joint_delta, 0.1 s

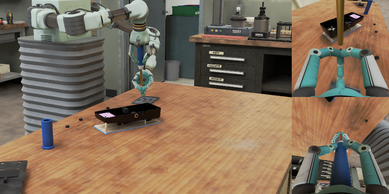R joints 89 29 -78 86 -116 111 32, 535 -97 247, -9 25 -96, -98 16 14, 22, tips 0 -17 145, 18 4 146, -16 15 145. L joints 66 32 -103 98 1 -3 -174, 518 -55 90, 32 -87 -38, -75 -47 47, 0, tips 0 7 133, 7 -4 134, -6 -4 132. Torso joints 366. Base. Camera 1430 -1774 576, -44 86 -26, 89 46 0

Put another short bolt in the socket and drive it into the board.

R488501499503496489505485t501524485i466488478m529479478 L500500500501500500500500t500495497i494506495m504503496 B500500500
